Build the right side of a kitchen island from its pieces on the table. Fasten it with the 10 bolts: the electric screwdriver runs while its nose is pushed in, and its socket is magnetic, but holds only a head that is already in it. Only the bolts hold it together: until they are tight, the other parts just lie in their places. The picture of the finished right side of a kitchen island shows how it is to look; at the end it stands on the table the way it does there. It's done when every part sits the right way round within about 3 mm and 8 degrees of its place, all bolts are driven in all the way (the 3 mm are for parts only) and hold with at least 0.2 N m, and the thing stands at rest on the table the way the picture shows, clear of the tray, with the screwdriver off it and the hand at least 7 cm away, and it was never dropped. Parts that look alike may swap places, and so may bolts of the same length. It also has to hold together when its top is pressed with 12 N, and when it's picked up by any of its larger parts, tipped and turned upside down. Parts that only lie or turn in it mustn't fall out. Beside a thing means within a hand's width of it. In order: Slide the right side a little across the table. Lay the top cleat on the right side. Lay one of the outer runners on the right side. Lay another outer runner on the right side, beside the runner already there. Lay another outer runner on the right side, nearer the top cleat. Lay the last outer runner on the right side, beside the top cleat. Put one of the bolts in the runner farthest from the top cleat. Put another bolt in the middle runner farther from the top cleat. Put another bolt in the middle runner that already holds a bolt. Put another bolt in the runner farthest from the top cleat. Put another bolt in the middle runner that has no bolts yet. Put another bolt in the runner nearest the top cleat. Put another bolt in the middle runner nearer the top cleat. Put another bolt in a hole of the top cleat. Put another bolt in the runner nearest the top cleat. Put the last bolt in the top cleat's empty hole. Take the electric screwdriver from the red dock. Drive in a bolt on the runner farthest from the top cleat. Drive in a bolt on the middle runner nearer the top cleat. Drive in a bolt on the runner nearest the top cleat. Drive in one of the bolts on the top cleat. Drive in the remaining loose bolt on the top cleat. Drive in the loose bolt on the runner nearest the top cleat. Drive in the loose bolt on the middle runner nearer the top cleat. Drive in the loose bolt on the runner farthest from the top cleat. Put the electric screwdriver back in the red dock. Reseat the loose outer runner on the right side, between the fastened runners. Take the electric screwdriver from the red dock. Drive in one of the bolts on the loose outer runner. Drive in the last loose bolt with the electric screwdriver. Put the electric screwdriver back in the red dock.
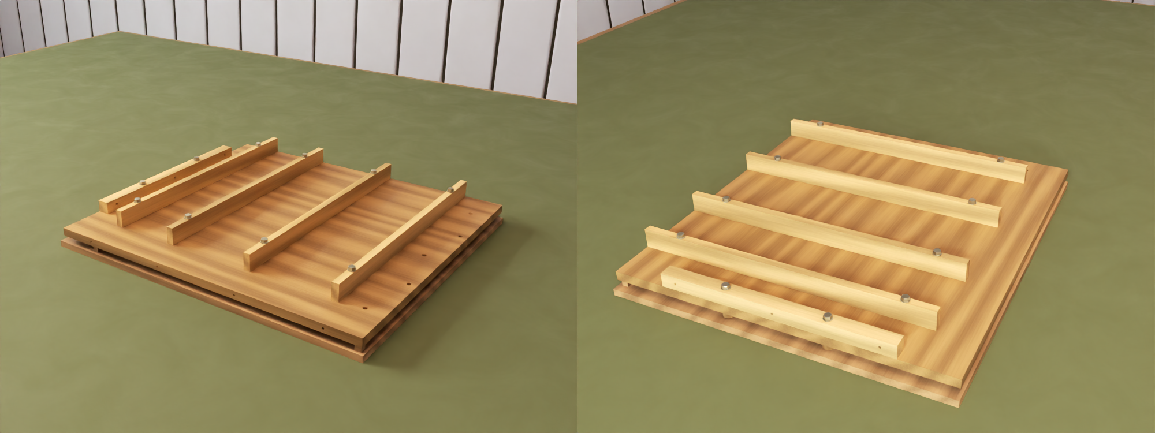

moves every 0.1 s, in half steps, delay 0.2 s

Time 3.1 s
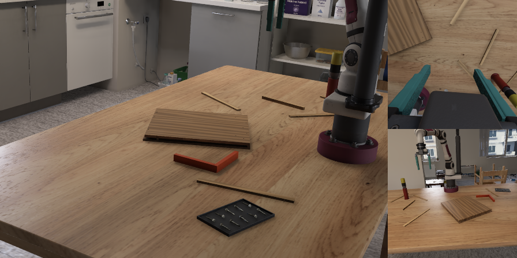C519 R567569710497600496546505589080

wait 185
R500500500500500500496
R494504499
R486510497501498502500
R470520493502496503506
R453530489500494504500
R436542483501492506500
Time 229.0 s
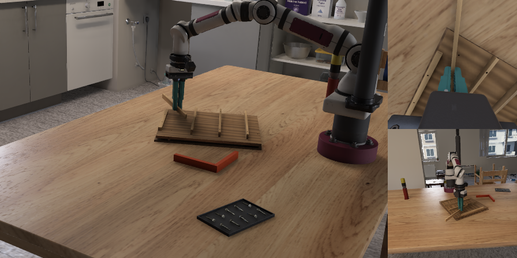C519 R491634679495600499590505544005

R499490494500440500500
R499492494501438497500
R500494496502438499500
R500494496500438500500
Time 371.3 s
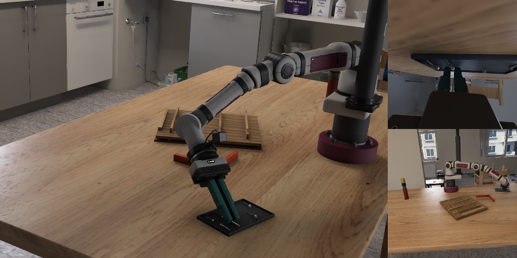C519 R529641504537557427588505548006

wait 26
R500502500501500502497
R500500500
R500496500
R498490501
R497482502
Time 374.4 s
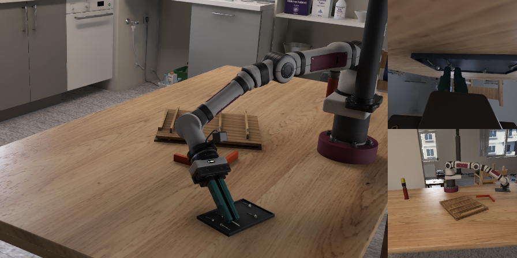C519 R529641504536558427588505548006

R485480509498502504500
R472480520496502509500
R456482535495504515500
R438486548495504522500
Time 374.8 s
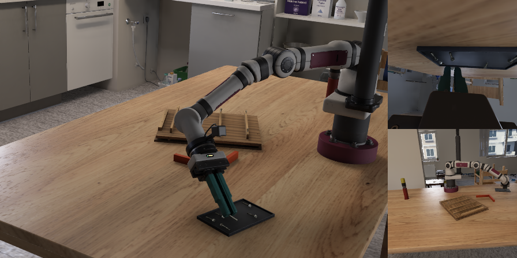C519 R526637506534558426588509547006

R426490562494506528500
R422492572495506529500
R422490579496506531500
R424490582498506532500
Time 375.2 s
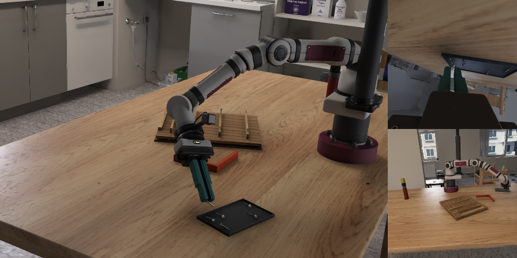C519 R511635518520559422587527542006

R429490586501506532500
R434492591503506531500
R439494595504506533500
R442494597506506532500
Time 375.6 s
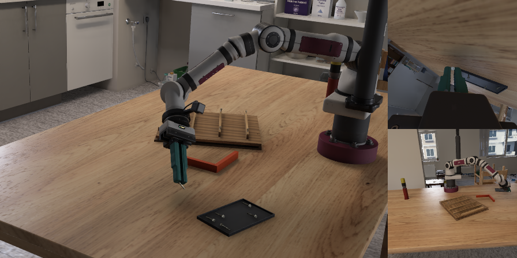C519 R495633535503561421580546538006

R447492601509506530500
R451492603511506529500
R458492604511504529500
R462492606512504528500
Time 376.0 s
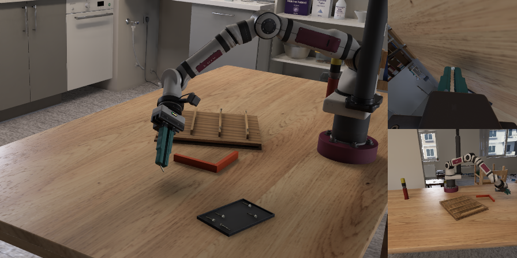C519 R482631556486563424570561538006

R469494609514504527500
R472496611516504525500
R480496611518504524500
R484494611519504523500
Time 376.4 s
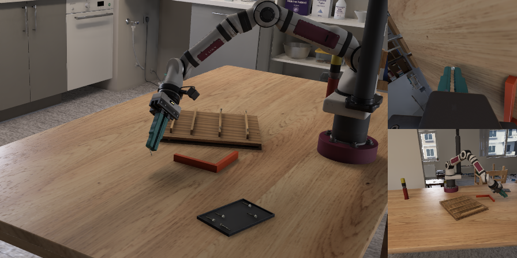C519 R474630579471565430558570542006

R490494612521504522500
R495494614522504520500
R502496614523504519500
R510496614525502517500
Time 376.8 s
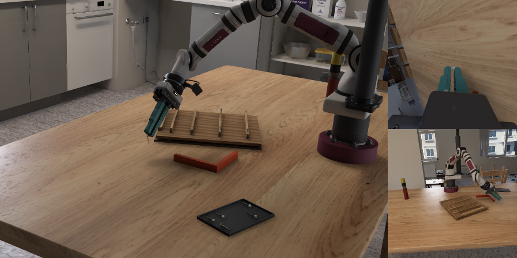C519 R471629603458568440547573550006

R516496613526502515500
R520496612527502514500
R525498609526502512500
R531498608528502511500
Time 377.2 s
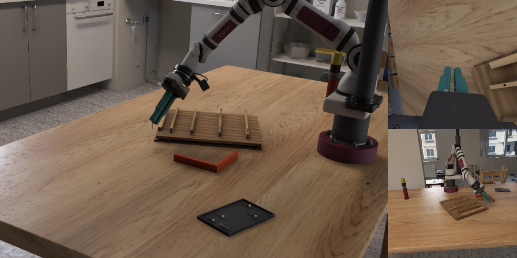C519 R473627627449571452539569561006

R539498605529502508500
R544498602529502505500
R551498600528500504500
R554496598530500503500
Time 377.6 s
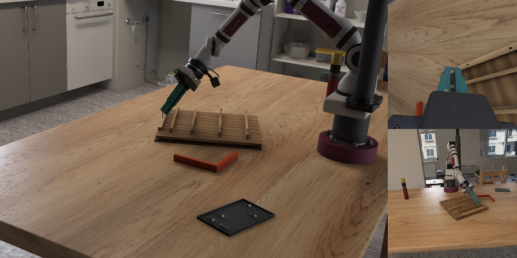C519 R481627650443575467535558573006

R558498593529500501500
R563500590529500498500
R564502580526500496500
R561504568523500495500
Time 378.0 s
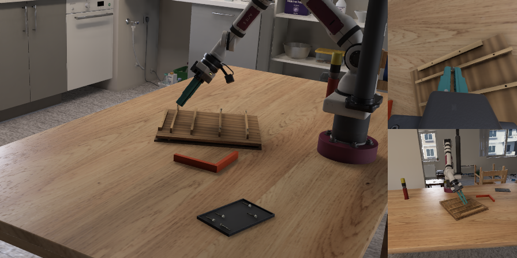C519 R492626671441579483533543584006

R550508551518498496500
R535512534514500496500
R519512519
R509510506
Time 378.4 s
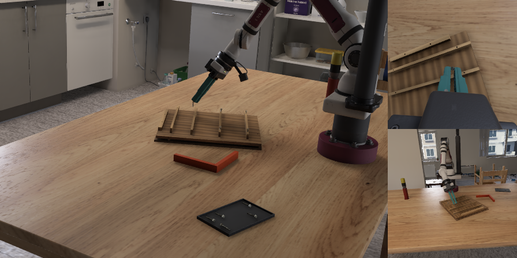C519 R503627683443582493534531589006

R503508501
R500504500
hold
hold
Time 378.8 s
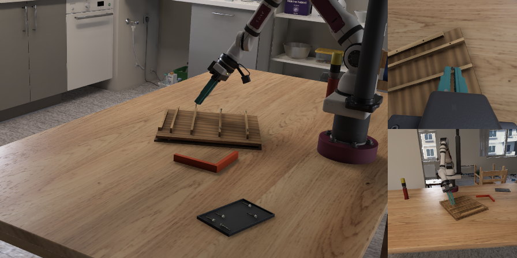C519 R504629684444582494534530589006

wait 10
R500504500
R500510500
R500510500
hold
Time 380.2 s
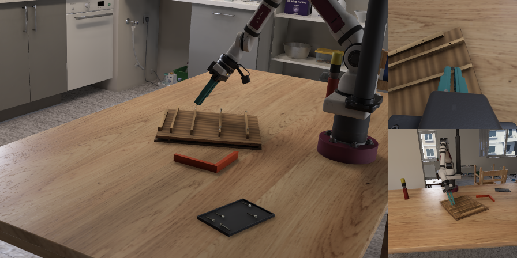C519 R504630684444582494534530589006

hold
hold
hold
hold
hold
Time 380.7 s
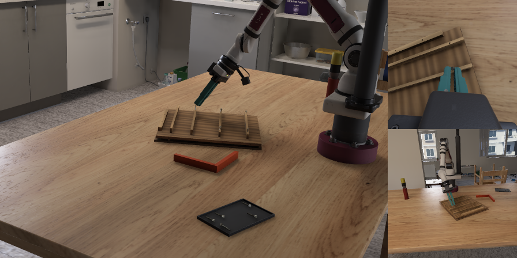C519 R504630684443582494534530589006

R500500500
R500496500
R501494502
R501496506
hold
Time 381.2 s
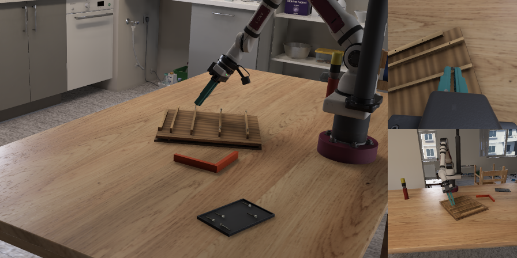C519 R504629684444582494534530589006

hold
hold
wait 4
R500504500
R500508500
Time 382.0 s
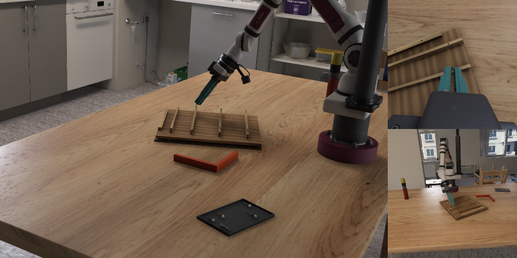C519 R504629685444582494534530589006

hold
hold
hold
hold
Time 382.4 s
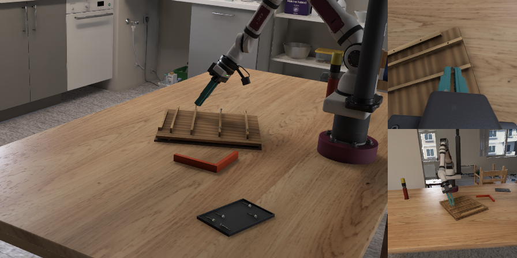C519 R504630685444582494534530589006

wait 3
R500502500
R500504500
R500508500
R500510500
R500512500
R501510502
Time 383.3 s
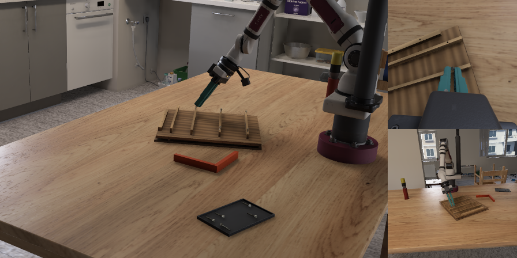C519 R504632685444582494534530589006

R501510502
hold
hold
hold
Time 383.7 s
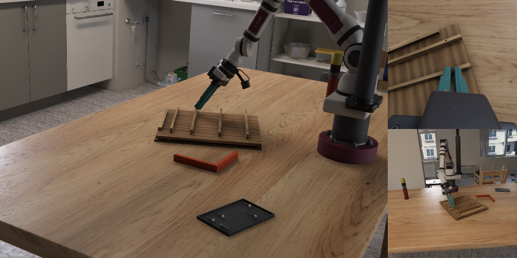C519 R504634685443582494534530589006

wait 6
R500500500499500503500
hold
hold
hold
hold
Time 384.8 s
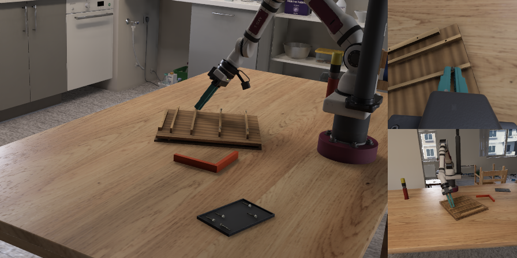C519 R504633685442582494534531589006

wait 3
R500502500
R500504500
R500504500
hold
hold
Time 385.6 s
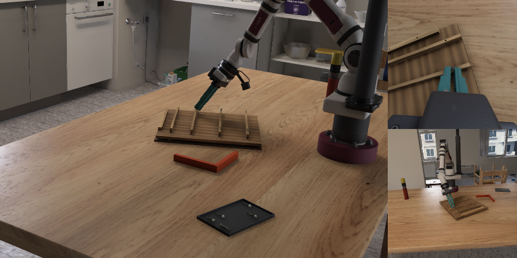C519 R504634685442581494534531589006

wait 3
R500502500502500499514
R500500500502500499507
hold
hold
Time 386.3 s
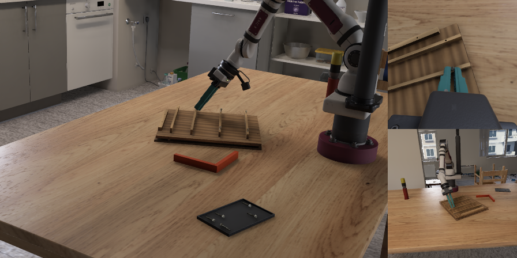C519 R504634685442582494534530589017

hold
hold
hold
hold
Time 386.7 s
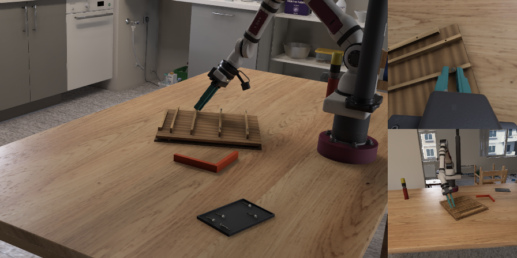C519 R504634685443582494534530589013

hold
hold
hold
hold
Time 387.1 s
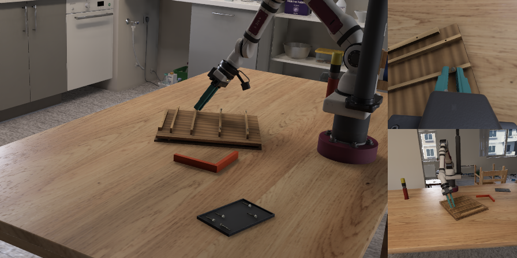C519 R504634685443582494534530589013

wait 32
R503496501
R504492500
R504488500
R504486500500498500500
R501482494500496500500
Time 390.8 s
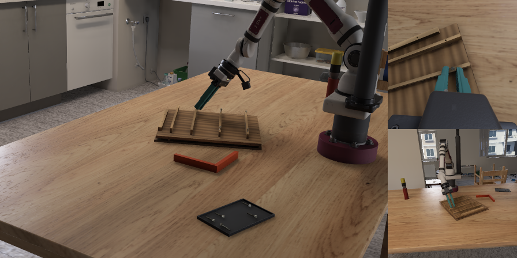C519 R505633685443582494534530589013

R495482484500492500500
R480486468501484502500
R467490450502476503500
R455494431502468503500
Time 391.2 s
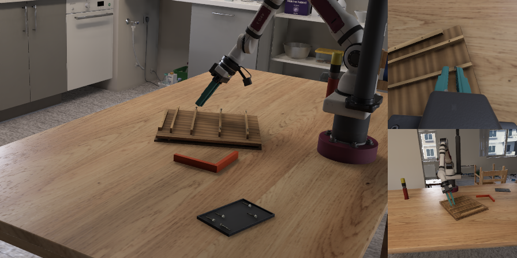C519 R504629683443582492530530591013

R448496417504462502500
R448498408505458504500
R451498401503456505500
R456498398503456505500
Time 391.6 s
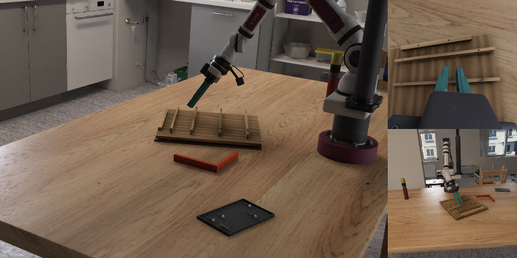C519 R495628667445581481507527596013

R461498395503456505500
R466498392503456505500
R472498390502456503500
R476498390504456502500
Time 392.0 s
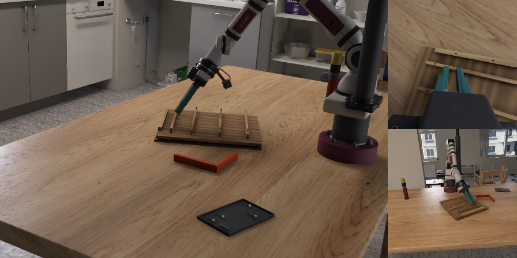C519 R486628645450580467477524594013

R483500388505456504500
R490502389505456504500
R497502389504456502500
R503502387504456502500
